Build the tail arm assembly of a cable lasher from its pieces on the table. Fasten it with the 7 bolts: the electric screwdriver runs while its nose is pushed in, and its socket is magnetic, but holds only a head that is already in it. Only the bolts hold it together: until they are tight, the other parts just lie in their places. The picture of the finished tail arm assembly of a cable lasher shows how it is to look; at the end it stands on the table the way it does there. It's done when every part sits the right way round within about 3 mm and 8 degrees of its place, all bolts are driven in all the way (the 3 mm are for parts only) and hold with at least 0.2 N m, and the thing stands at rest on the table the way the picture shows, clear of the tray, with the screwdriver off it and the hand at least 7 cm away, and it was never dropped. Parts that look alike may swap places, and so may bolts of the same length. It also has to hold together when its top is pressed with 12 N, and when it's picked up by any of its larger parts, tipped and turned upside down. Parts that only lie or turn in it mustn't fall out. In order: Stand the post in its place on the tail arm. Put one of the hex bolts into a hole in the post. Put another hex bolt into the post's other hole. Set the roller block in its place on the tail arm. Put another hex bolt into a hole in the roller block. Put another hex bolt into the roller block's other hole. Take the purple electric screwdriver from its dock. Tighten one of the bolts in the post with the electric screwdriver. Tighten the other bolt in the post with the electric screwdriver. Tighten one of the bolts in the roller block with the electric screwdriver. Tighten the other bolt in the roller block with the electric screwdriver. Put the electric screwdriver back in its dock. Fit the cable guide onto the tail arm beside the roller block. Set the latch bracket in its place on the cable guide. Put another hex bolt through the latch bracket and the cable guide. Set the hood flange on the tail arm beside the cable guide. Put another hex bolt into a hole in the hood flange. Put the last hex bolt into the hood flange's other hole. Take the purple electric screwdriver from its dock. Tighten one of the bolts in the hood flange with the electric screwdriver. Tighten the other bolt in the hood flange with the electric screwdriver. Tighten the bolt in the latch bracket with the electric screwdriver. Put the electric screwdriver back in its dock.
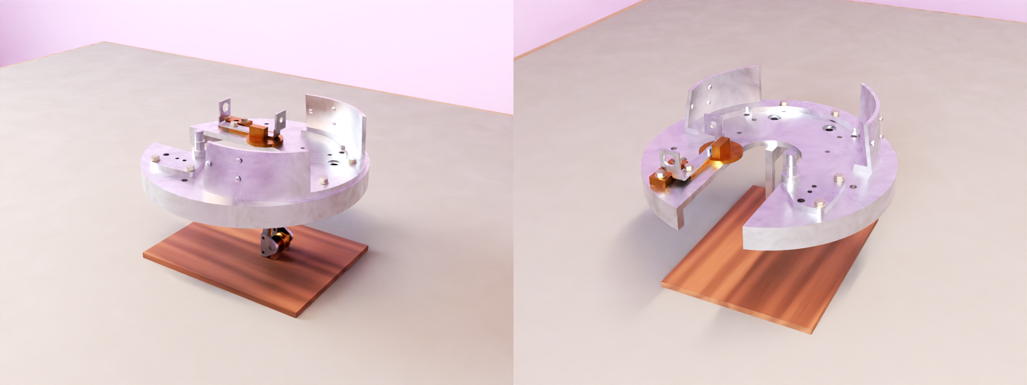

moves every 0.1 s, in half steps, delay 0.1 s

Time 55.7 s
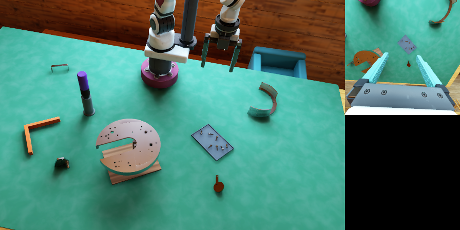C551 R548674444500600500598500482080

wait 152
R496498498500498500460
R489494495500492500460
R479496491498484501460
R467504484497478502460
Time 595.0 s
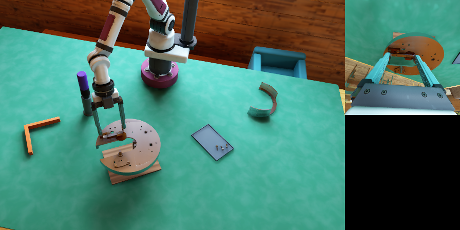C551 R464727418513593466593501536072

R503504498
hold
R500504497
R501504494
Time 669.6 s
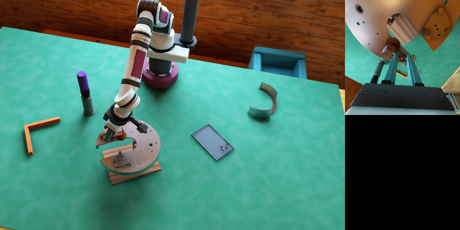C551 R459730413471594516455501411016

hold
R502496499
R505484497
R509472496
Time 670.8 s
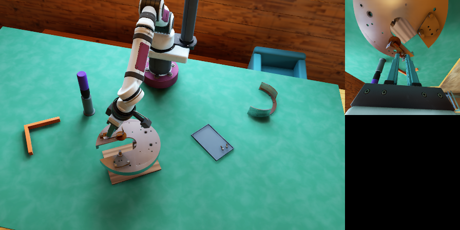C551 R462722412471594516455501411016

hold
hold
hold
hold
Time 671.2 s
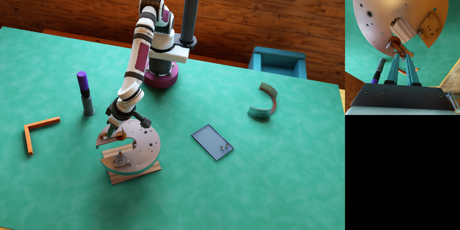C551 R462722412471594516455502411016

hold
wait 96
R501498502
R513492505499498498500
R530486508
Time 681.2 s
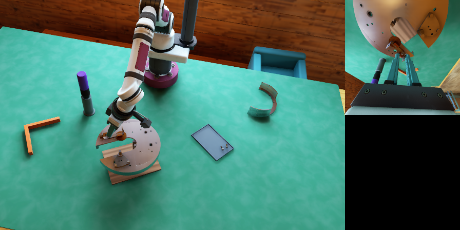C551 R462721412471594516455502411016

R553486512499494498500
R573490519498492497500
R587492526497490495500
R598492531497488495500
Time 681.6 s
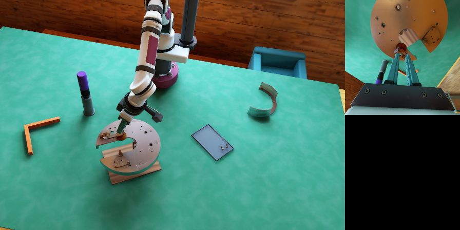C551 R472719415471595513459500409016

R603496534497486495500
R604500536498486494500
R604500539497486492500
R601500538497486492500
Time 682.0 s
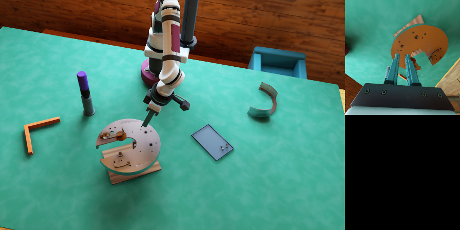C551 R496718422473596507470498405016

R602502540497486492500
R602502540497486490500
R601504538497484490500
R603506537497482490500
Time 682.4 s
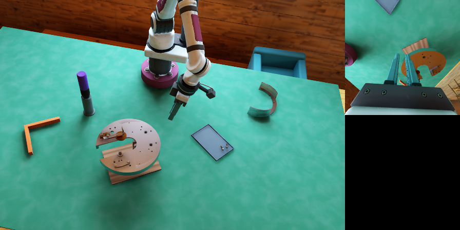C551 R515718430476597502479496402016

R606510535500482490500
R606510532500484490500
R604510532499484488500
R605510533499484488500
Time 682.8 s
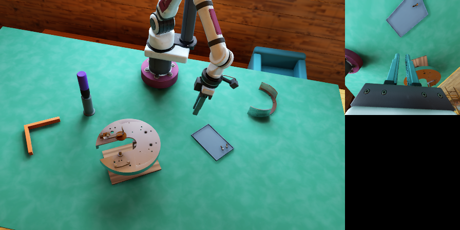C551 R540720438482598497493495400016

R605512530500484490500
R607514529500484490500
R607512529502484489500
R606512532502484489500
